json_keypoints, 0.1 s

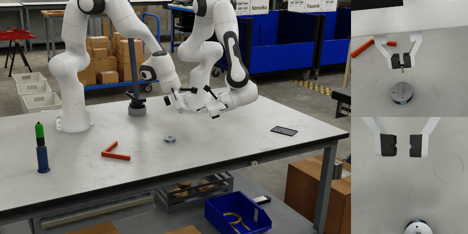R 419 50 147, 12 31 -94, 93 -36 1, 6. L 446 140 135, -35 -88 -33, -91 40 -9, 14. Camera 1992 -767 749, -84 42 -34, 45 89 1
{"right": {"points": [403.7, 13.0, 259.9, 406.3, 55.0, 146.7, 430.7, 45.7, 146.9]}, "left": {"points": [488.2, 245.5, 174.6, 430.9, 146.8, 133.7, 461.9, 133.4, 136.7]}}

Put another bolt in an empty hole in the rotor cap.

{"right": {"points": [409.2, 6.1, 252.6, 411.0, 45.4, 138.7, 430.5, 40.1, 139.0]}, "left": {"points": [494.8, 276.5, 183.2, 441.5, 182.1, 129.5, 468.5, 168.4, 135.5]}}
